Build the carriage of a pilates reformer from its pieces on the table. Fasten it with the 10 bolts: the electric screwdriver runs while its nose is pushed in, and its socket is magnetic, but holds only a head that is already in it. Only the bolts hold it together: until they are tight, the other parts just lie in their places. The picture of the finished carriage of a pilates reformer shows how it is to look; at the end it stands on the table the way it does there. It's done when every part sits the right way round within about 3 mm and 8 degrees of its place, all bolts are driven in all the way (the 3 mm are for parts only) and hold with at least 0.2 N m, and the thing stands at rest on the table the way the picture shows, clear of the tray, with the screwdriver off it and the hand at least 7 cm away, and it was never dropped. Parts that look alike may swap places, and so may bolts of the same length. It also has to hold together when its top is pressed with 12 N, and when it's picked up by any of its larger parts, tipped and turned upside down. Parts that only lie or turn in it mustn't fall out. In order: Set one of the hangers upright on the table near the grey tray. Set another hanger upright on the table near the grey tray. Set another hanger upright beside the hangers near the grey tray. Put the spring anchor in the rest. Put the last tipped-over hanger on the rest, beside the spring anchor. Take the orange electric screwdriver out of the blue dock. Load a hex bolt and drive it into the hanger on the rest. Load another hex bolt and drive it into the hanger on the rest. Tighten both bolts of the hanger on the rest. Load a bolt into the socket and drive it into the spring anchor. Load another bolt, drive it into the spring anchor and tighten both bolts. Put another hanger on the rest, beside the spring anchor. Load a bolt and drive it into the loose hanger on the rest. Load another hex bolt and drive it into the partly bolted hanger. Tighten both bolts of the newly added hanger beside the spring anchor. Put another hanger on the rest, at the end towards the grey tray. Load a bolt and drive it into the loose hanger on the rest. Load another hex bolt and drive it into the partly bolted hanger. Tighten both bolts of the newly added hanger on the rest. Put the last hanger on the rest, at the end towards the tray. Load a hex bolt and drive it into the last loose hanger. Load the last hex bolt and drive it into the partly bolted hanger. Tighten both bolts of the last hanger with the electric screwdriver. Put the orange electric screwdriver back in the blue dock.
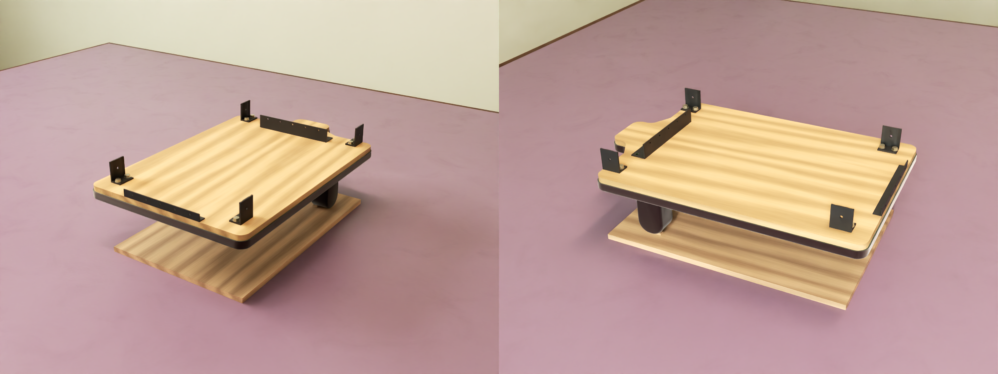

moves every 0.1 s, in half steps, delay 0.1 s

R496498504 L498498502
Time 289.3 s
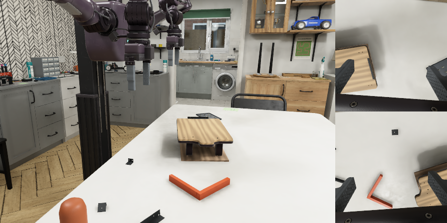C514 R478528439500600500527500596110e407449452 L508517546500600500527500596110e519436618

hold
R496498502
L498500504
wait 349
R496498504
R496500506502498498500
R496504510504496498500
R498508512504492498500
R496512516506490498500
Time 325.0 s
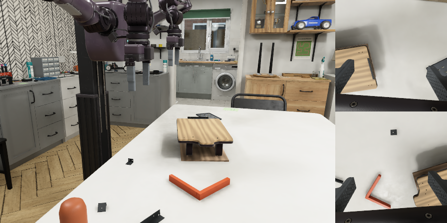C514 R478529440500600502525498597110e406450452 L508517546500600500527500596110e519436618

R498514520508488496500e496522496
R500514524510484494500
R503518530512480492500e496530494
R507520536514478492500e498538494
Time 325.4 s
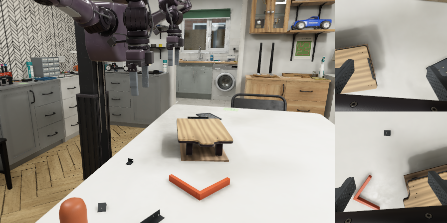C514 R479532444503600508516492598110e405452452 L508517546500600500527500596110e519436618

R511522542514474490500e502542494
R513522550516470490500
R521518556516468486500e510544492
R523522564516464486500
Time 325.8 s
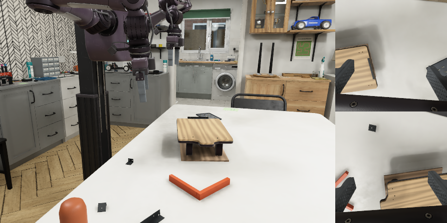C514 R482537452507598520495480598110e404459451 L508517546500600500527500596110e519436618

R533516569516458482500
R535516575516456482500
R537510579516454480500e534550493
R539504581514450480500e540540495
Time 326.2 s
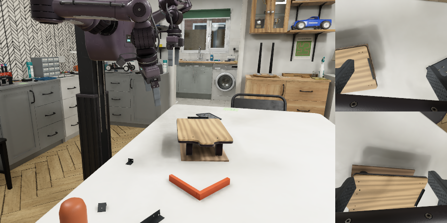C514 R489542469511592537459471586110e410471449 L508517546500600500527500596110e519435618

R539500581510448478500
R539496581508448478500e552526497
R535498575506452480500e556514497
R535494563502454480500e558506499
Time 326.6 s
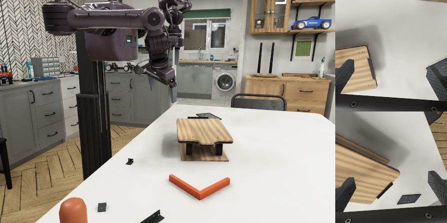C514 R497543484509588546428473564110e417476449 L508517546500600500527500596110e519436618

R533496555498456482500e560502501
R531494549494458482500e560492503
R529492543490456484500e560486505
R525492536490456484500e560476505
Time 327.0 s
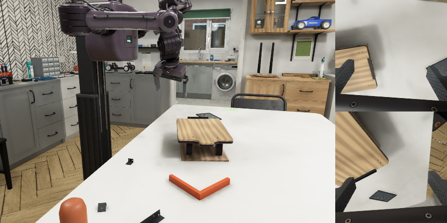C514 R506541498504588547406487532110e433475449 L508517546500600500527500596110e519436618

R522492528488458486500e554472509
R520490520484460486500e552464511
R516490512482462488500e548460511
R516488504482464490500e542454513
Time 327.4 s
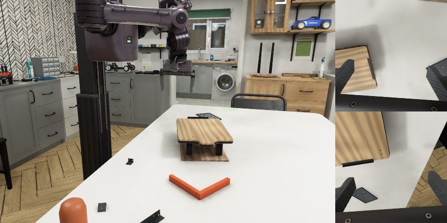C514 R511540502500592539400498504110e441470450 L508517547500600500527500596110e519436618

R514488494482468490500e538456515 Le500502498
R514484488480470490500e532454515
R512486484480472492500e530450515
R510486480480474494500e524456518
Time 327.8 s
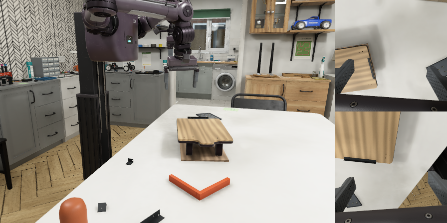C514 R515538501498597524403504475110e450457454 L508517546500600500527500596110e519435618

R510482478482478494500e520456518
R508482476482482496500e514460518
R508482476484484496500e514462516
R504484476486486498500e510468514
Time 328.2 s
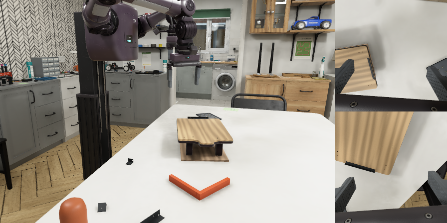C514 R517534495499599510409503460110e453448457 L508517546500600500527500596110e519436618

R504484478488488498500
R502488484490492498500e508480512
R502490488492494498500
R502492492494496498500
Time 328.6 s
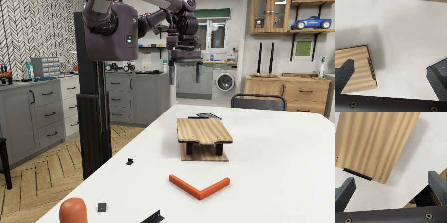C514 R518531490500600502412501452110e453443459 L508517546500600500527500596110e519435618

hold
hold
R498498502
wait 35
R494498500500498500500
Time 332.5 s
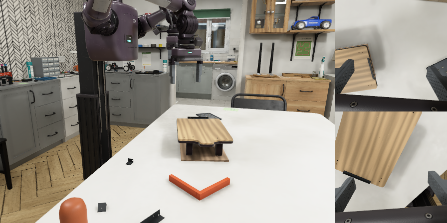C514 R518531489500600500413500451110e453443459 L508517546500600500527500596110e519435618

R486498494500496500500
R476500486500492500460
R464506477498488500460e470502489
R451516467498484500460
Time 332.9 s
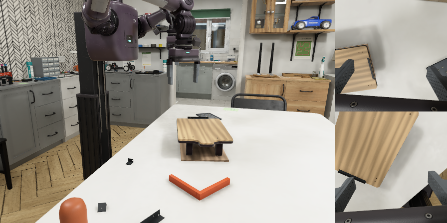C514 R514532485500600500416500446110e448443457 L508517546500600500527500596110e519436618

R441526461500480500500
R439532457500478500500
R439538459500478500460
R439542461500478502464
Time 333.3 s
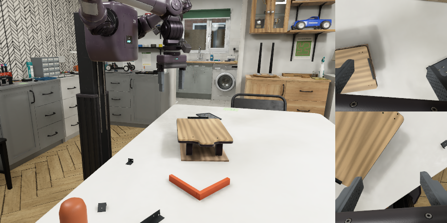C514 R501539476500600500426500433071e434450451 L507517546500600500527500596110e519436618

R437546463498478502500
R437550463498478500500
R441552463500478500500
R445554461500478500500e442556497
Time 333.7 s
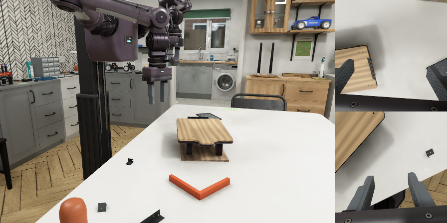C514 R488550467500600500438500421050e420460449 L508517546500600500527500596110e519436618

R447556459500478500500 Le500500496
R447556461500478500500e448538505
R447556465498478500500e452530507
R447558469498478500500e460520509
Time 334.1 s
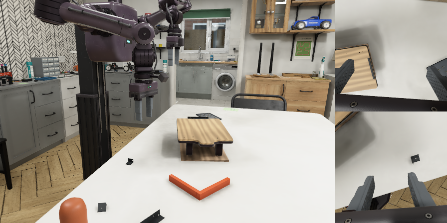C514 R478562459499600500451500413050e411467449 L508517546500600500527500596110e519436618

R453558469498478500500
R460560475500480500500e486500504
R468554481500482498500
R476542486498486498500
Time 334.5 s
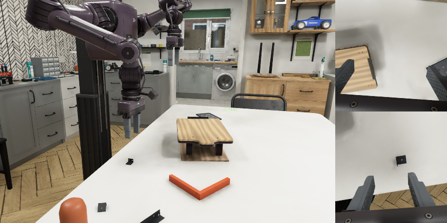C514 R468576452500600500467500406050e403471451 L508517546500600500527500596110e520435618

R482528494498490500500
R492512500
R496504502
hold
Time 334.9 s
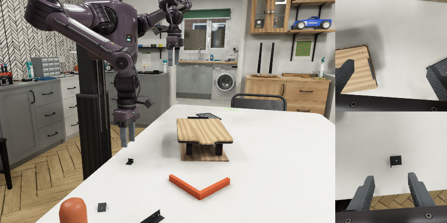C514 R465581451500600499471499404050e403471451 L508517546500600500527500596110e520435618

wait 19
R498498502500500500463
R502508500
R504522500
R506534500
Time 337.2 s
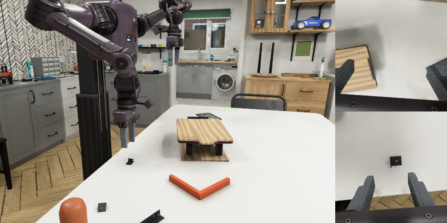C514 R466582451500600499471499404050e404470450 L508517546500600500527500596110e520435618

R506540500502500500500
R504530502
R500516502
R500508502e508506500
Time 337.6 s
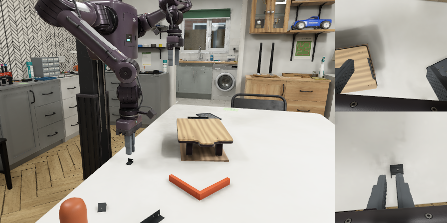C514 R467590450499600500471500404013e415468449 L508517546500600500527500596110e520435618

R498504502
R498502502
R498502502
R498504502
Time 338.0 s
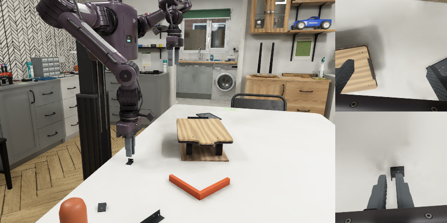C514 R467592450499600500471500404013e415469448 L507517546500600500527500596110e519435618

R500504502e506506500
R500504502
R498504504
R498504504
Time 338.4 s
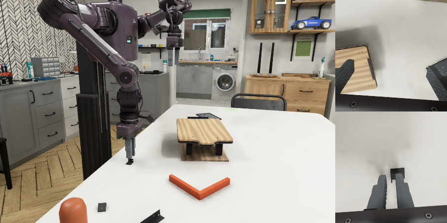C514 R467593450499600500471500404013e415470448 L508517546500600500527500596110e519436618

R498504502
R498504500e504506500
R498504502 Le502494494
R498504502e504506500
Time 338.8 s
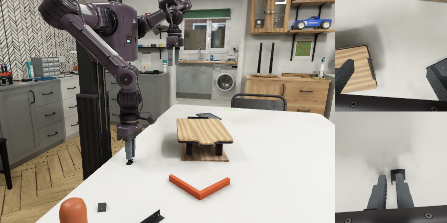C514 R467595450499600500471500404013e417469448 L508517546500600500527500596110e519435618

R500504502 Le502496496
R496504502e496514502
R502500502 Le502496496
R494504502e496512502
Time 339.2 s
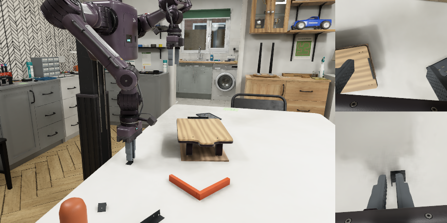C514 R468595450500600500471500404013e417470448 L508517546500600500527500596110e519435618

R502500500 Le502496496
R494504502e498512502
R502500502
hold
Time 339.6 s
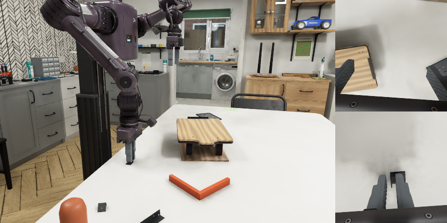C514 R467597450499600500471500404013e416472448 L508517547500600500527500596110e519436618

hold
hold
R498498502500500500487
hold
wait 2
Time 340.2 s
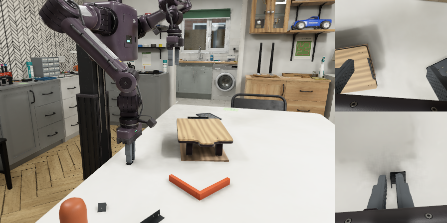C514 R467597450499600501471500404009e416472448 L508517546500600500527500596110e519436618

hold
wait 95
R500496502
R500492502 L500498504498496500500e498494502
R500484502500502498500 L500498506496488500460e496488508
